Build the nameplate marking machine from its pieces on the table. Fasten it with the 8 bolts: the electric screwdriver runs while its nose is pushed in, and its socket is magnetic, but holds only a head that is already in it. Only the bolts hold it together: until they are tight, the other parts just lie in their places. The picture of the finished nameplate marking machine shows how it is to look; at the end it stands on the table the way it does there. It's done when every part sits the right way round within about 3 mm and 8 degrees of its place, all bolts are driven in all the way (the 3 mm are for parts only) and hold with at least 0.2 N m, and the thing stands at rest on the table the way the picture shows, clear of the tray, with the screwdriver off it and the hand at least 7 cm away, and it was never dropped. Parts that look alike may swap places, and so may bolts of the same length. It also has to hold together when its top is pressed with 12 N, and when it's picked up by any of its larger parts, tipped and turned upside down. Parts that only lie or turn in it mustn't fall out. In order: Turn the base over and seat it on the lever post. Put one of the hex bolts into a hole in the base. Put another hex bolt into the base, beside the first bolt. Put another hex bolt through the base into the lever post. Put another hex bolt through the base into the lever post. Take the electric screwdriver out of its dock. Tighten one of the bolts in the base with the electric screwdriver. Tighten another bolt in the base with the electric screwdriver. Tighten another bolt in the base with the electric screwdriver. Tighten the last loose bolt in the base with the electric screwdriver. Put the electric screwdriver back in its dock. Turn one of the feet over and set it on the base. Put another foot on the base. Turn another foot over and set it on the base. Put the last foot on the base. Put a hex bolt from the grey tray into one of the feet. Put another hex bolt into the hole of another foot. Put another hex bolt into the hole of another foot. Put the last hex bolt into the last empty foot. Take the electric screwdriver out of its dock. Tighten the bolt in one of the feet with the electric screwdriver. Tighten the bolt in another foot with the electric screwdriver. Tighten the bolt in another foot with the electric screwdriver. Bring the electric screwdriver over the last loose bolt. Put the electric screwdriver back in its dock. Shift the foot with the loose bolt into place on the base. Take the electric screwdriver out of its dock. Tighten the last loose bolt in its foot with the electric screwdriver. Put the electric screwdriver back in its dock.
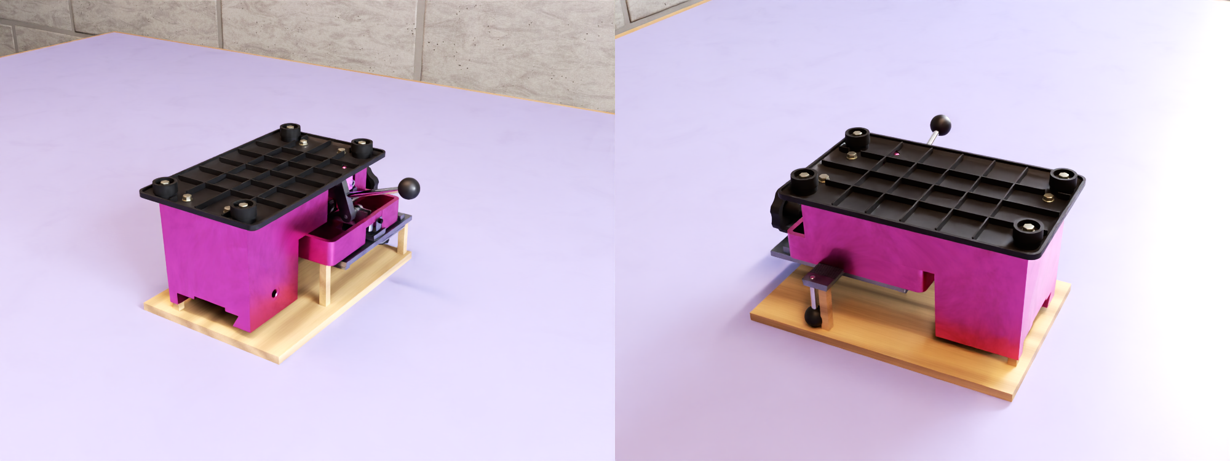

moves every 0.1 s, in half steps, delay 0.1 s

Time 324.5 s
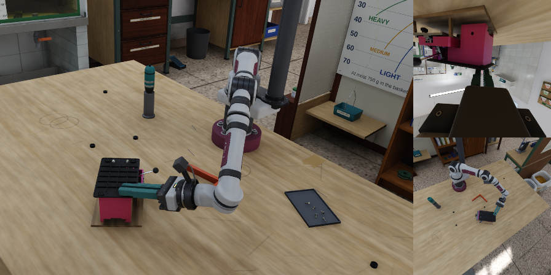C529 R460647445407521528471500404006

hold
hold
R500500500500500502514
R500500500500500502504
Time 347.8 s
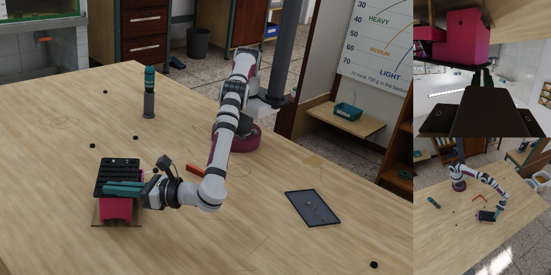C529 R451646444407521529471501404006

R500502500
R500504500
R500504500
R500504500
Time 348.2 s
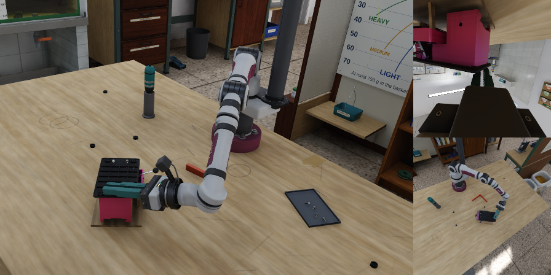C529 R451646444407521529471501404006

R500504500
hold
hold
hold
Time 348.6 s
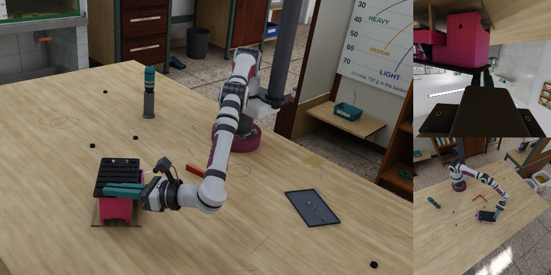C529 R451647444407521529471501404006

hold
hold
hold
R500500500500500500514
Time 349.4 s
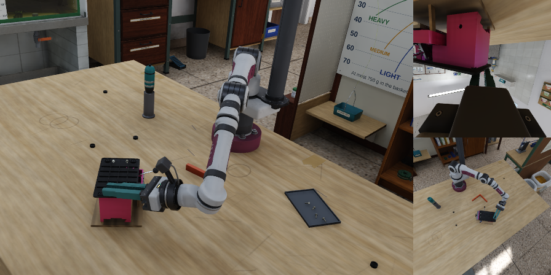C529 R451647444407521529471501404010

hold
hold
hold
hold
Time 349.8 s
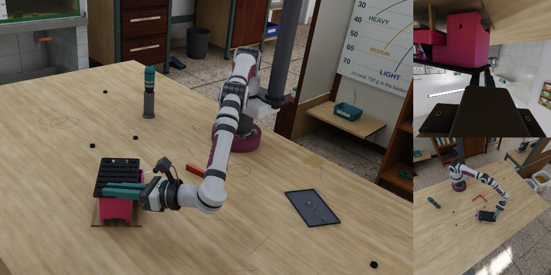C529 R451647444407521529471501404010

hold
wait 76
R500496500
R500484500
R502468510496502500500
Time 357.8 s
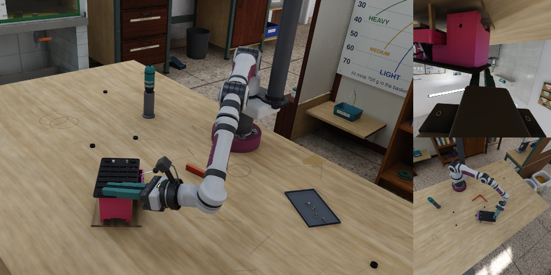C529 R451646444407521529471501404010

R502452532488508498500
R501446558482516494500
R501448584474524490500
R501454600468530488500
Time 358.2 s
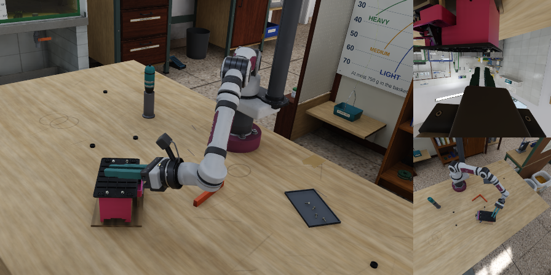C529 R452637453409526533464492407010

R501458606464532488500
R503462610464534488540
R507468612464534488540
R507472612464534486540
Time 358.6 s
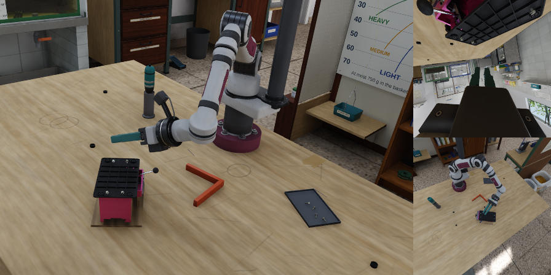C529 R452628475420543541445473421010

R505474610464534486540
R503476612462534488530
R501480612464534488500
R501484612464534486500
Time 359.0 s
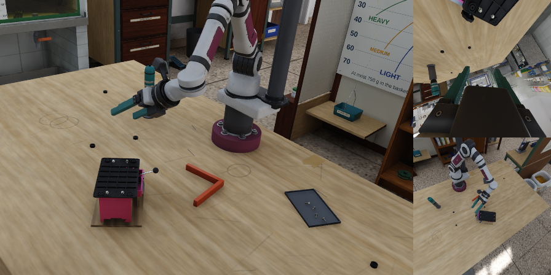C529 R453623498434562543427460445060

R503484610464534486500
R507482608464534488500
R507480606464532488500
R505480604466532488500
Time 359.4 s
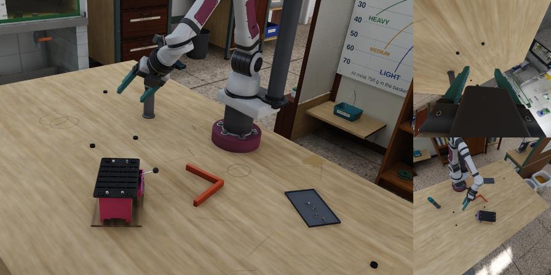C529 R454620521450578537414457475060

R503484604466532488500
R505488606466532488500
R505490606466532488500
R505492608466532488500
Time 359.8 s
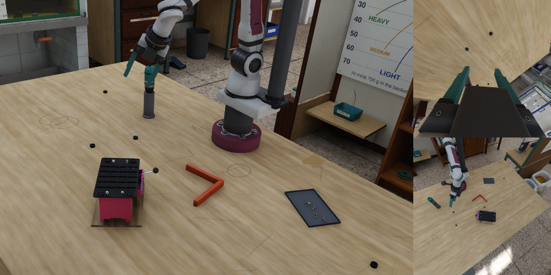C529 R456617543464590524408462505060

R505492608466532488500
R505492606468530490500
R503494604468530490500
R501498604468530488500
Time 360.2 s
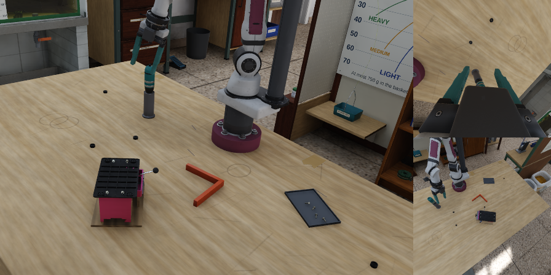C529 R457615565476597505409475534060

R501504604470530488500
R501508596474526490500
R501512580478522492500
R499514562484518494500
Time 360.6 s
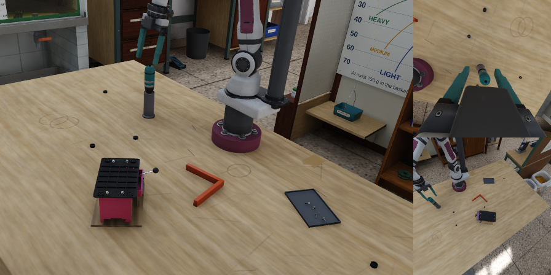C529 R458616585483598486417493555060

R500516542490512496500
R500516526494508498500
R500514514
R500510506
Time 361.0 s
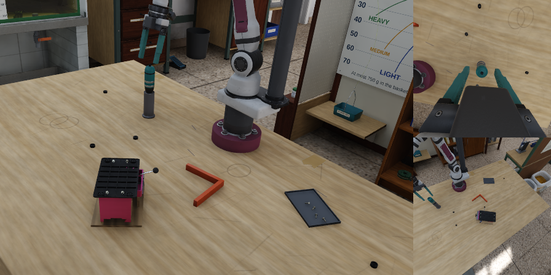C529 R458619592484597479421500561060

R500506502
hold
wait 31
R500502500
R500510500
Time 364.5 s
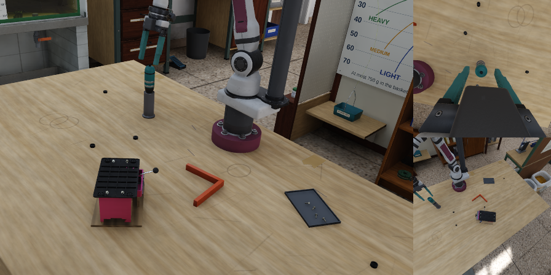C529 R458620593484597480421499562060

R502522500
R502542498
R500558498
R500564500
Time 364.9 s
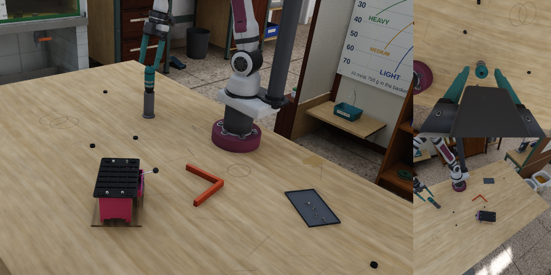C529 R458625593484597480421500562060

R502562502500500500500
R502552502
R500542502
R498528502
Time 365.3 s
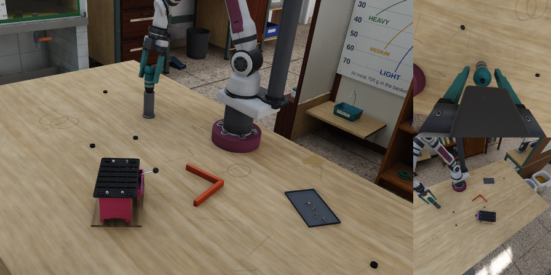C529 R458638593484597479421500561060

R500516500
R500508500
hold
hold
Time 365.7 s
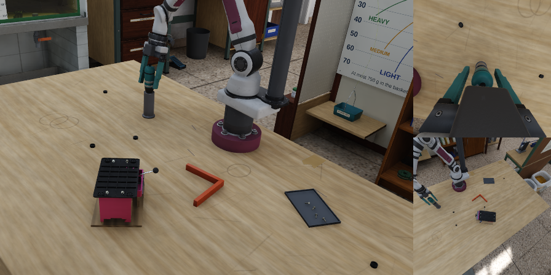C529 R458643593484597480421500561060

R500498500500500500460
R500500500500500500460
R500500500500500500460
R500500500500500500460
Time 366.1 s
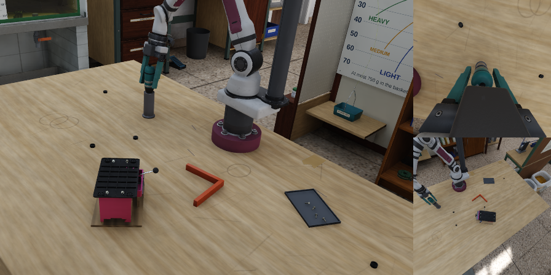C529 R458643593484597480421500562044

R500500500500500500464
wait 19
R500498502
R500490502
R500476502
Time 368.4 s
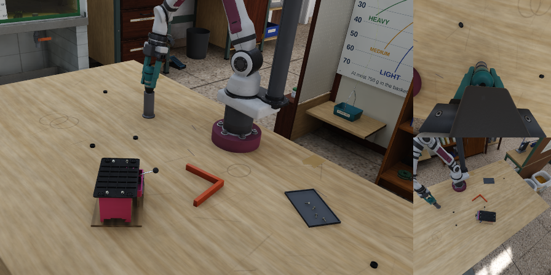C529 R458643593484597479421500561036

R500448500
R500422500
R500404500
R502398496
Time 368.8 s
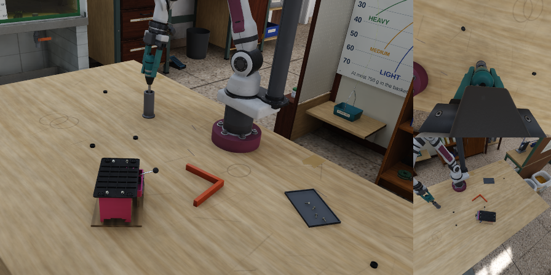C529 R458630593484597480421500562036

R502400480
R498410458
R497434430
R497456406
